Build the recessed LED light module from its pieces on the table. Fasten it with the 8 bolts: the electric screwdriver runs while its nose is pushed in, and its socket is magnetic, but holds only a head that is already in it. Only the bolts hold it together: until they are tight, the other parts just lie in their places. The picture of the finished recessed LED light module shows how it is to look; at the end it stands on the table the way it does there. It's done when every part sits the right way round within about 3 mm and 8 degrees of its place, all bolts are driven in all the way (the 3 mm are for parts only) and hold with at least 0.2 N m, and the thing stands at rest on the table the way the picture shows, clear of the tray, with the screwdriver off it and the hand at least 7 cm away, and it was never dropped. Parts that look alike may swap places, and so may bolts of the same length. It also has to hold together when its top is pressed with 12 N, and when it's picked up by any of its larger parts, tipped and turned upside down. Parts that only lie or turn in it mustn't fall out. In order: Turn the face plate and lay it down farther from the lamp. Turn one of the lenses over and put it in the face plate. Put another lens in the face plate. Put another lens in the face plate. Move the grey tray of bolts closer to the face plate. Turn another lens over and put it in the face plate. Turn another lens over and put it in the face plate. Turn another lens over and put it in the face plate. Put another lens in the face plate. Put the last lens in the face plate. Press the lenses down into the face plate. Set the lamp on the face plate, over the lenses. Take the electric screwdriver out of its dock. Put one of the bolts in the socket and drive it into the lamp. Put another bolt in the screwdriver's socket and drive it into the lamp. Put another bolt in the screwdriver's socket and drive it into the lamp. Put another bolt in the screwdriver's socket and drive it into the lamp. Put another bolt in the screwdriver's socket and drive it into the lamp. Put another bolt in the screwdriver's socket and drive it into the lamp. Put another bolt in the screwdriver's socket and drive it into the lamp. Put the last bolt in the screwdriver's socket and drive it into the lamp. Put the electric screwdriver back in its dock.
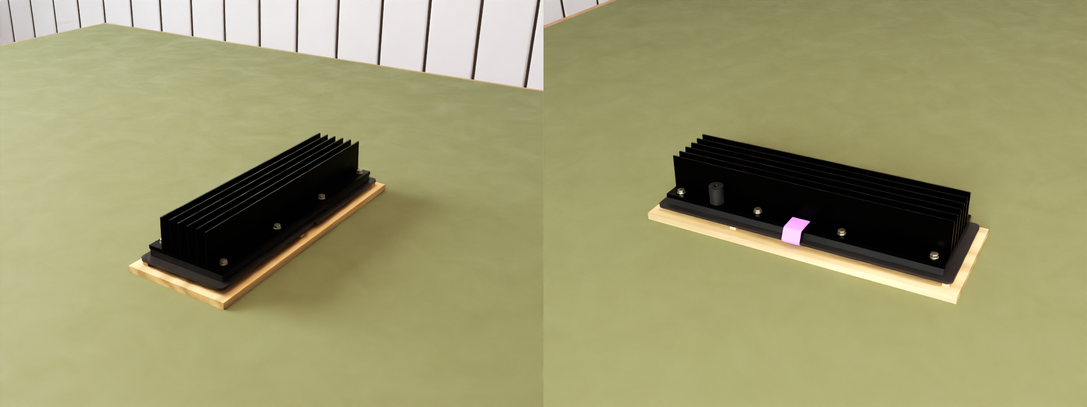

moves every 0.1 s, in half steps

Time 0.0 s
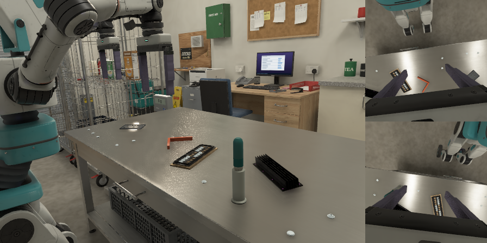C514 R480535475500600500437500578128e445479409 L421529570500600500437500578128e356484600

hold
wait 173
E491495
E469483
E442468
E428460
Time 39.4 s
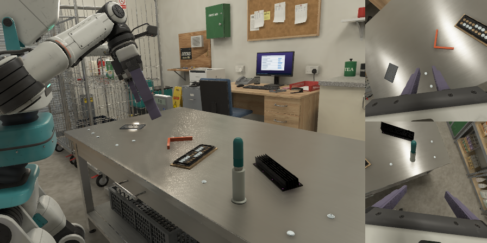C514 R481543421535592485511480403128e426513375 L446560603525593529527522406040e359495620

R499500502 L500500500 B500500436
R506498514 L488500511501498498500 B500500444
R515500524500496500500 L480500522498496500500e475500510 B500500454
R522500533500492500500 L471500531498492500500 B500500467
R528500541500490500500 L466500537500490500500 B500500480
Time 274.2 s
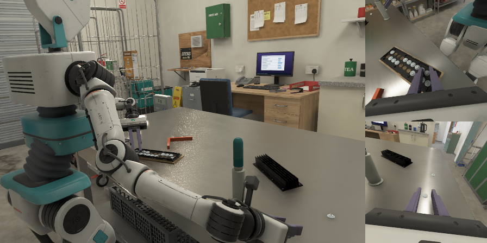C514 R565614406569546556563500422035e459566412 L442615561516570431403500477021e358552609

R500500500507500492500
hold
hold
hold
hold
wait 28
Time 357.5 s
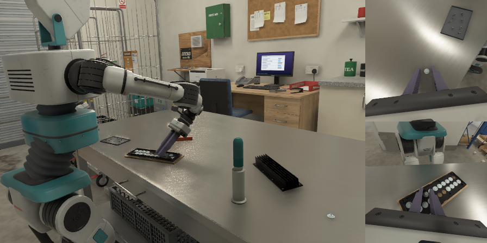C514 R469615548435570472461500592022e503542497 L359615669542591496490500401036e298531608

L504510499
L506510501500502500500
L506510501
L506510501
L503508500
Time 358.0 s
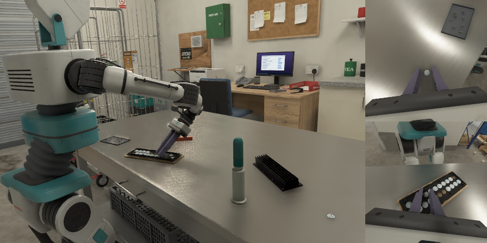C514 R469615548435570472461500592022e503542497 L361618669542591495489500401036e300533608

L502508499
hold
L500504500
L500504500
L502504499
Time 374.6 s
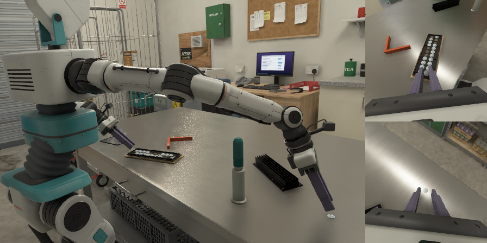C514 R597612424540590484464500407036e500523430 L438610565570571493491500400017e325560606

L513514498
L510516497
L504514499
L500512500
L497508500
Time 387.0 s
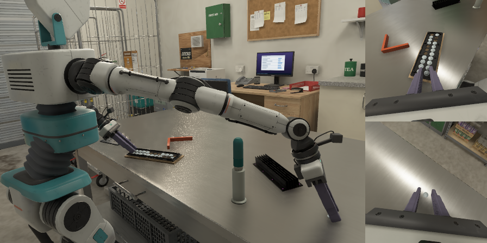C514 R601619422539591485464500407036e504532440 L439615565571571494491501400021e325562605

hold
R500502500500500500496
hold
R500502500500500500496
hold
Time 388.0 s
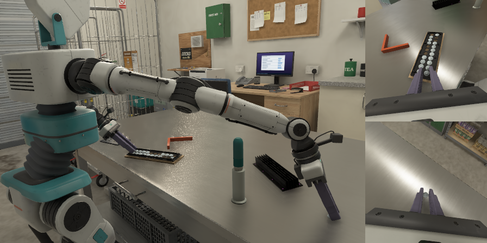C514 R601619422539591485464500407018e504532440 L439615565571571494491501400021e325562605

hold
R500502500500500500496
R502502499500500500505
hold
hold
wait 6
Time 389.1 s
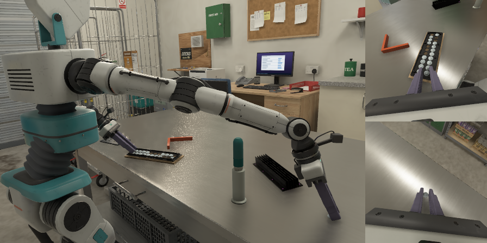C514 R601619422539591485464500407018e504532440 L439615565571571494491501400021e325562605

R500502500
hold
hold
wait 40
R500498500 L500496500
R500488500 L500488500
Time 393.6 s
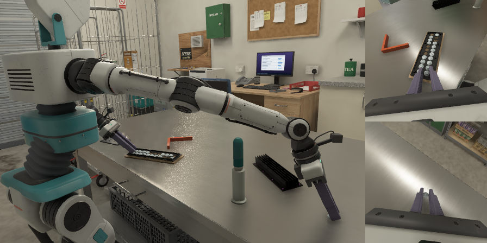C514 R601619422539591485464500407018e504532440 L439614565570571494491501400021e325562605

R500470500499496498500 L498476504
R500454503500490497500 L491468512500496500500
R500442503502484499500 L481466524500494503500
R500430503502472499500 L466474545501488504500
R500420503500464497500 L455480563501484504500
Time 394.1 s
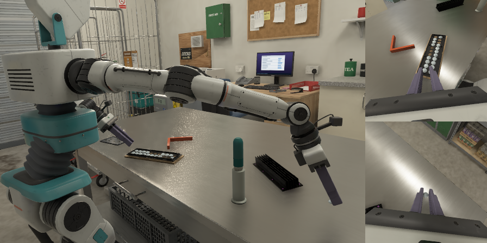C514 R601608422541590489473500404018e500523430 L436607569570572497494501400021e321557607

R501412504499460496500 L445484573499482506500e439452508
R499412508500458497500 L443486577500482507500
R496414511500456497500 L443492577500482507500
R489418516502454496500 L443494577499482506500
R479428525502450496500 L440496577499482506500
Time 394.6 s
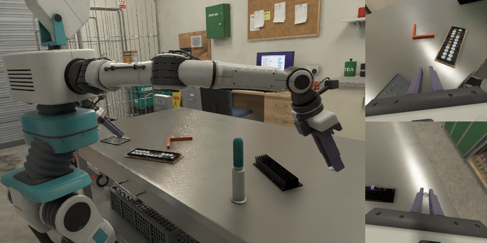C514 R600582425546588508517500402018e494515420 L418603592565576509513501401021e303544607

R467440537502448496500 L440498577499482506500
R456456548502450496500 L443500577499482506500
R447472557502454496500 L444502579499482506500
R442488566503456498500e467496469 L444502579498482507500e466460485
R438498568504458499500 L443502577498482507514
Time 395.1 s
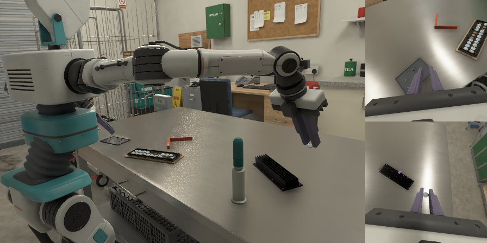C514 R587571439541586530560499420018e484510411 L402603614558579518530500405021e290533602

R437502566504460499500 L443502577499484506500
R434502566504460499500 L441504579499484506500
R431500568504460499500 L440502577498482507500
R431498568503460500500 L442500576498482507500
R433500567503460500500 L440502580499482506500
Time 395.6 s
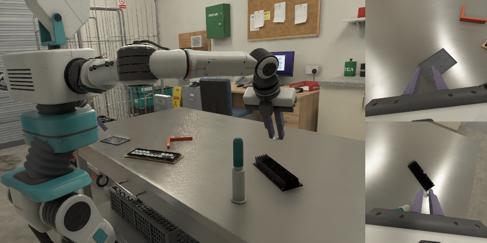C514 R569570457528585545585500448018e477509406 L386604635550583526545500411035e283526597

R433500567504460499500e492512493 L439502583499482506500
R433500567504460499500 L438500581496482505500
R434498566504460499500 L437496579496482505500
R434498566503460500500 L437498576498482507500
R434498566504460502500 L439504575498482507500
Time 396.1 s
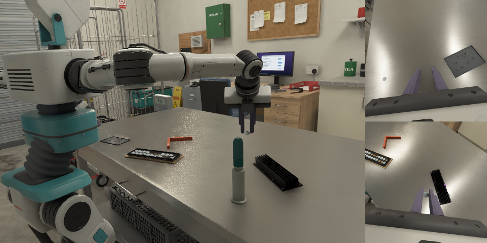C514 R550570476510583555599499484018e476511405 L368604657541586531560500420035e282524596

R434498566504460502500 L440508577498482504500
R434498566506460501500 L442512580498482504500
R433498564504460499500e520512513 L441516579496482505500
R433500564503462500500 L444518576496482505500e523510521
R433500564504460502500 L445518573496482505500
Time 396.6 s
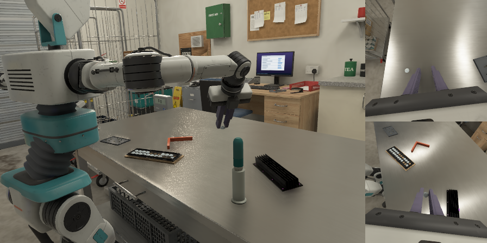C514 R533570492490581558598499518018e481513408 L354607677533589533571500430035e286527600

R433498564504460502500 L450516567496482505500
R433500564504460502500 L459518553498486504500
R435502563502462503500 L471514539500490503500
R435500563502462503500 L482508526500492503500
R438498564504460502500 L490504517
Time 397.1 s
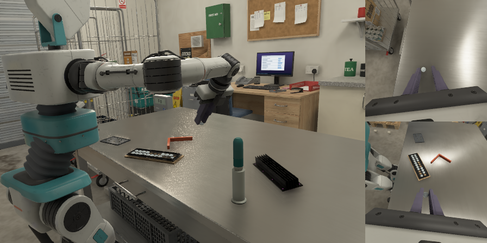C514 R513570512465579550582500557018e491516418 L342611692525591534580500440035e293530604

R439498563504460502500
R440500560502462503500 L498500501500498500500
R438500561502462503500
R436500562502460503500e542510576
R436504562502460503500 Le499500498
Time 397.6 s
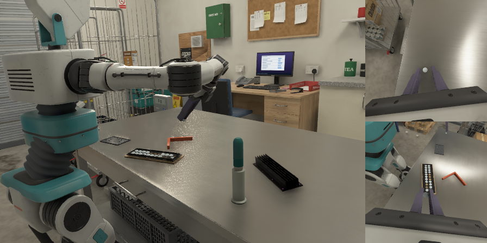C514 R495569529446577535554500584018e504520436 L342611693524591534581501441035e293530605

R440512560502458503500e535514591
R445522553502454503500
R452536546502452503500
R462558533501452504500
R477570522501452504500
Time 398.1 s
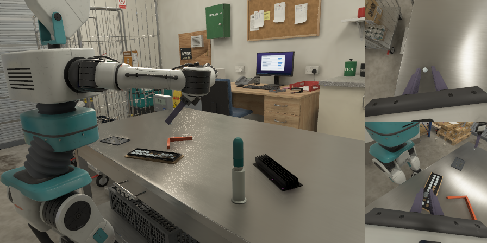C514 R482576542434574511517500599018e511526464 L342612693524591534581501441035e293530605

R489580508501454504500
R496584501500456503500e491530579
R497584500501460502500
R500576500501464502500
R500564497498470501500
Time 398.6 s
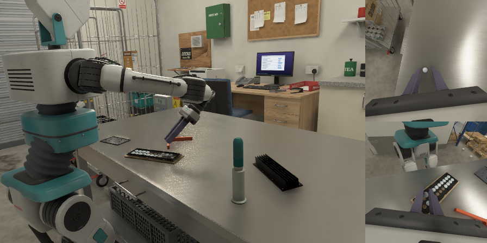C514 R479600544432570480472500596018e508536486 L342611693524591534581501441035e293530605

R502550496500478500500
R502532499502486499500
R502518499500492500500
hold
hold
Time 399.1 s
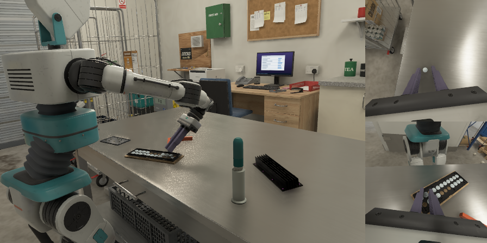C514 R480608543434570471460500592018e505540493 L342611693524591534581501441035e293530605

hold
hold
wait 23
R497504500
R490512497
R486516495500498497500
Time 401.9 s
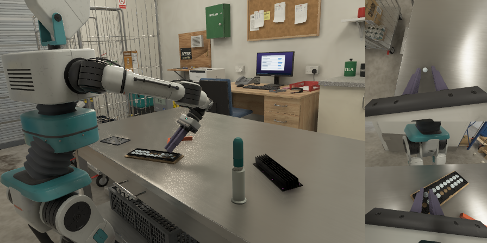C514 R479609543435570472460500592018e505540493 L342611693524591534581501441035e293530605

R488518497
R490518497
R496518498
R500514500
R503508500
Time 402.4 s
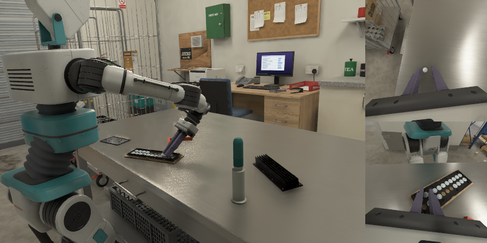C514 R477614543435571471459500591018e504542493 L342611693524591534581501441035e293530605

R504504502
R504502502
R504504502
hold
R501502502
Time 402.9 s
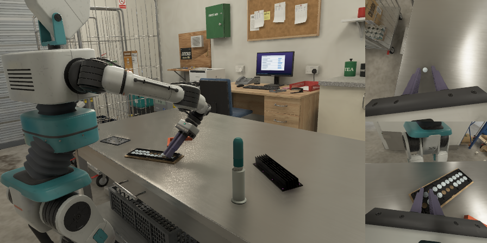C514 R478615543435571471459500591018e504543494 L342611693524591534581501441035e293530605

hold
R501502502500500500514
R501502502500500500504
hold
hold
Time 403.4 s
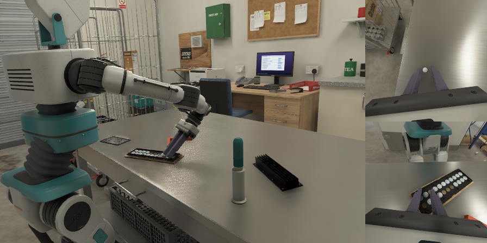C514 R478615543435571471459500591031e503543494 L342611693524591534581500441035e293530605

R502502499500500500496
R502502499500500500496
hold
R500500497500500500496
hold
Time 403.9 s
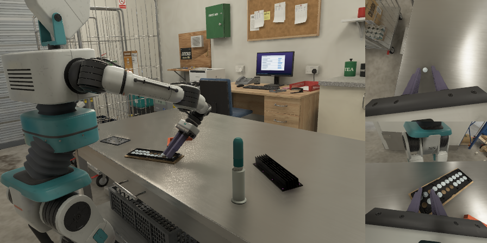C514 R478615543435571471459500591027e504543494 L342612693524591534581500441035e293530605

hold
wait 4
R498500501500500500503
hold
hold
hold
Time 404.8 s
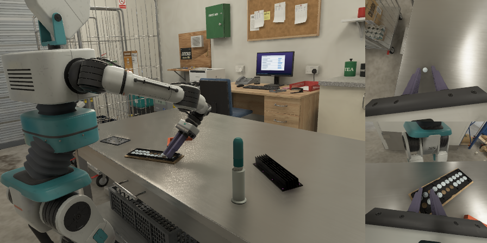C514 R478615543435571471459500591026e504543494 L342611693524591534581501441035e293530605

R500502500500500500496
hold
hold
R500500500500500500505
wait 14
L501502502
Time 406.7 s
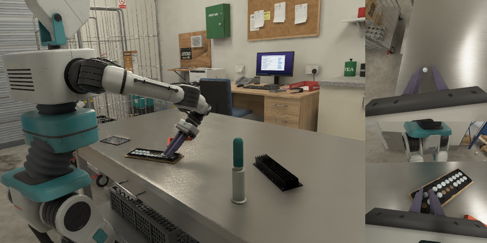C514 R478615543435571471459500591021e503543494 L342611693524591534581501441035e293530605

L501504502
L502508503
L502510506
L502510506
L502510506
